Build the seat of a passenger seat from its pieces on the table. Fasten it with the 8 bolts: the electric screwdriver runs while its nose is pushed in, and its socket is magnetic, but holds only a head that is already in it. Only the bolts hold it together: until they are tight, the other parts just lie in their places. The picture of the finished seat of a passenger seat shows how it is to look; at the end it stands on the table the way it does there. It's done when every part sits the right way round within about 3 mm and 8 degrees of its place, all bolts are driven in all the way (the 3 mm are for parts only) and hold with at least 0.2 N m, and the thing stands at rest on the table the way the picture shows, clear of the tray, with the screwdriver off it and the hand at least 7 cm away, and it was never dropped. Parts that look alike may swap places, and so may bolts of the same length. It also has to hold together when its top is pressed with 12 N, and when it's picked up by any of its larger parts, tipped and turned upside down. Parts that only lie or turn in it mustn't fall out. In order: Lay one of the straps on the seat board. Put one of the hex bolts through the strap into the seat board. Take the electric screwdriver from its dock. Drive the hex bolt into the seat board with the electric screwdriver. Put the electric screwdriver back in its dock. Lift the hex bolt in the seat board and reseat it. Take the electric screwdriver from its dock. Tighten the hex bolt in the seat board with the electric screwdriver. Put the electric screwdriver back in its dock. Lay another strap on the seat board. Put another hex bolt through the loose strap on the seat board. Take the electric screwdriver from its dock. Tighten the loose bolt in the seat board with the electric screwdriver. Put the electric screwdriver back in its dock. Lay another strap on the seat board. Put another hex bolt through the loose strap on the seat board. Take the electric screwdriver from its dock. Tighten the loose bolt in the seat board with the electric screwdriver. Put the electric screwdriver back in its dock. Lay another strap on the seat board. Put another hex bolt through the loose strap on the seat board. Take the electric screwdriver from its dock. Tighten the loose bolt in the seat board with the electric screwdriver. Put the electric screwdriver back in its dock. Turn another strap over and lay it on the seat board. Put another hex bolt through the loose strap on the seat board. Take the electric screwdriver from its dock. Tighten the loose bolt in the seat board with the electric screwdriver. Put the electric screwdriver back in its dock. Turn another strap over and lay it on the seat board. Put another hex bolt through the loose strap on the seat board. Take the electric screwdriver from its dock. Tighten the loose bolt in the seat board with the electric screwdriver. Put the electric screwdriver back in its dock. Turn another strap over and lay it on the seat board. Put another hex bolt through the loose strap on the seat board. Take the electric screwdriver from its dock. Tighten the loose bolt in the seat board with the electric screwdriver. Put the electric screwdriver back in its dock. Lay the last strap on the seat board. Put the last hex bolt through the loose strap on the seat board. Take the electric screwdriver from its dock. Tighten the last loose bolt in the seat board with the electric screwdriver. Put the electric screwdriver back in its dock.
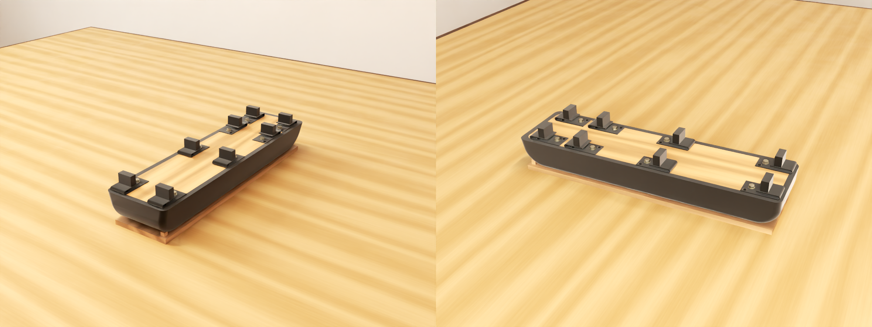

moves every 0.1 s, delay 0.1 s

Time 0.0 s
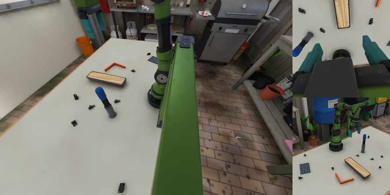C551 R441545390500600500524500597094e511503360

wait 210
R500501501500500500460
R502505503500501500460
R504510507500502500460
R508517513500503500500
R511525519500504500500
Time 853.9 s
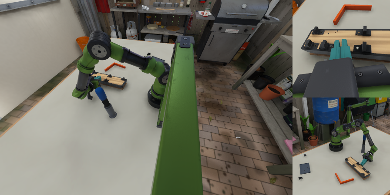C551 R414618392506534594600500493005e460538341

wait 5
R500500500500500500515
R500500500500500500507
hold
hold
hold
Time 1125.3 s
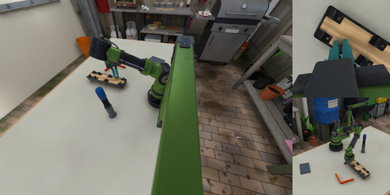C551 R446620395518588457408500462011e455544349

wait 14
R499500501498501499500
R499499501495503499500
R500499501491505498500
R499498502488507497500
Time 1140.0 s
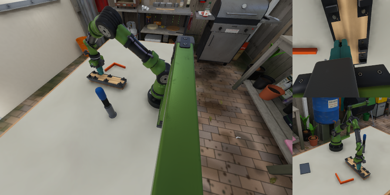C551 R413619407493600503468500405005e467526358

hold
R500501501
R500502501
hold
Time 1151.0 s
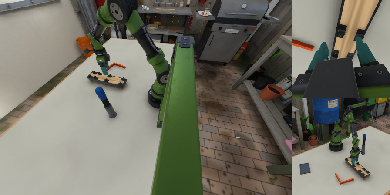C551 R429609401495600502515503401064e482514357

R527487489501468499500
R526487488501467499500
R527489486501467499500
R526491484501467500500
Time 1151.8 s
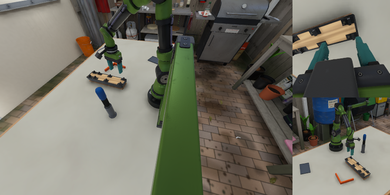C551 R451599389495600501592505460064e512502358

R519491480501468499500
R518491479501468500500
R517491479501467500500
R515492478501467499500
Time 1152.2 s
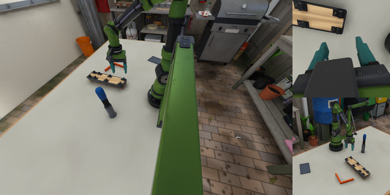C551 R461595378494600500599505515064e530502358

R514492476501467499500
R513492474501467500500
R510492474501467500500
R507493472501467500500
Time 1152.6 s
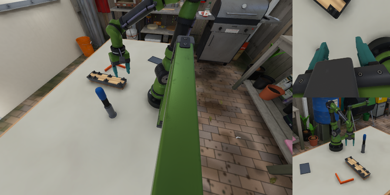C551 R466591368495600500579504561064e540503361

R505494470501467500500
R504495469501467500500
R502495469501467500500
R501495469501468500500
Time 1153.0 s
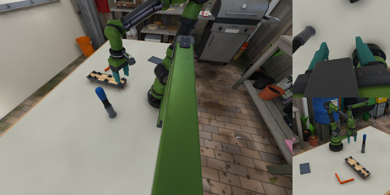C551 R467589354495600499539502592064e542504363

R500494470501468500500e495500509
R499494470501467500500
R499495469501468501500
R497497470500471501500
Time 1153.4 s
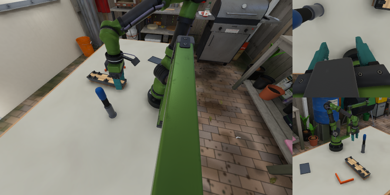C551 R467587342495600499497500600064e540504366

R494499472500475500500
R489503476500482500500
R484508481500489500500
R480510485500495500500
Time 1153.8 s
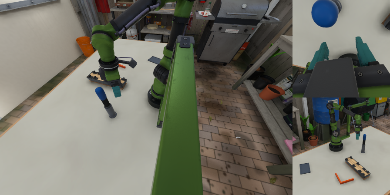C551 R462588330495600499463500593064e531502362

R477510487
R477510489
R477508492
R480505493
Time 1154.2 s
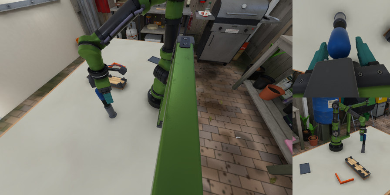C551 R454592326496600499462500592064e522501355

R486503494
R492502496500500501460
R497501498500500501460
R499500500500500500460
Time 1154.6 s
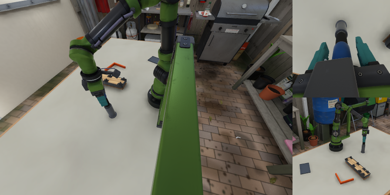C551 R448593324495600499462499592064e516502351

R500500500
R500500500500500500460
R500500500500500500460
R500500500500500500465
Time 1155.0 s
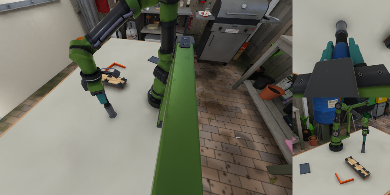C551 R448593323495600498462499592035e516502351

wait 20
R500496500
R500490500
R500480501
R500472501
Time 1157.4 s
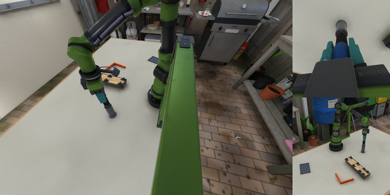C551 R448590323495600499462499592035e517502351

R499466502
R498463502
R499461501
R501461500
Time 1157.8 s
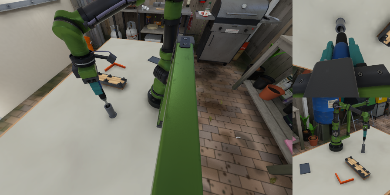C551 R448573324495600499462499592035e521501355

R498470506
R494482514
R489492526
R484498537
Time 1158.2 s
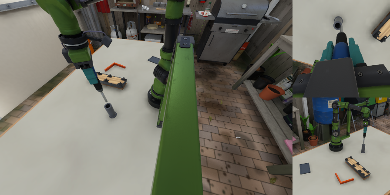C551 R447564329495600498462500592035e523501356

R481500544
R479500548
R477501549
R476504549
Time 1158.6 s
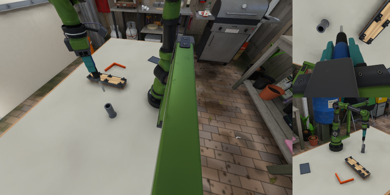C551 R438564348495600498462500592035e519501355

R477504549
R477503550
R478504549
R479506547
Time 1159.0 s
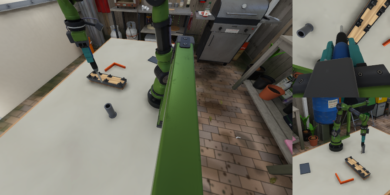C551 R428566370496600498462500592035e508503353

R480508546e465511501
R479509546
R479510545
R481510544
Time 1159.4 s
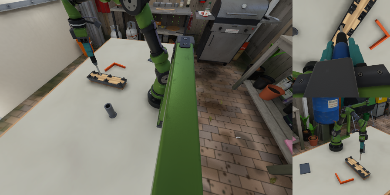C551 R419570390496600498462500592035e493508354

R484511535
R488511525
R492510514
R496508505
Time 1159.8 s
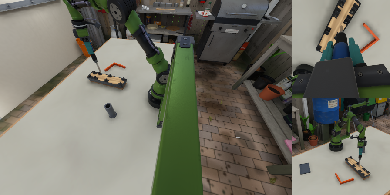C551 R413576405496600499462500592035e480516362

R498504500
hold
hold
hold
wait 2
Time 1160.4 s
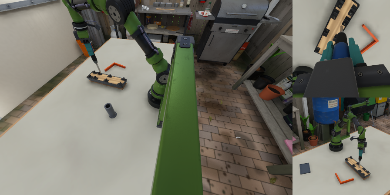C551 R413577405495600499462499592035e479516362

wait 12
R499500502
R497501505
R495503506
R495504506
R496504505
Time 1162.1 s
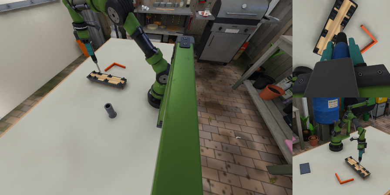C551 R412578407495600499462499592035e478517363

R498504502
R499503500
R500503500
R500502500
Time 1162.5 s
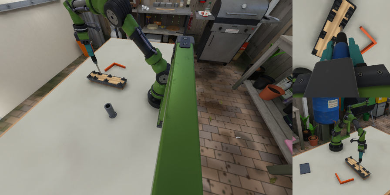C551 R410580408495600499462500592035e476518364

hold
hold
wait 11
R500500501
R500501501
